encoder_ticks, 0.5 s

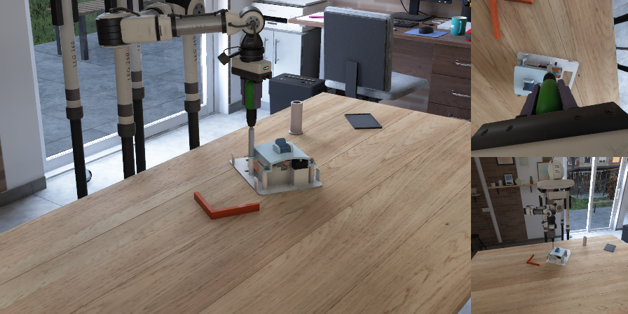R joints 84 91 -85 126 94 -94 142, 602 -140 222, 0 1 -100, -98 17 0, 34. Torso joints 690. Base. Camera 1661 -1575 779, -57 73 -37, 79 61 0
3007,3079,1086,3480,3117,982,3661,34,690,0,0,2048

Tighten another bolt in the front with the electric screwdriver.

3007,3100,1114,3478,3148,973,3661,25,690,0,0,2048
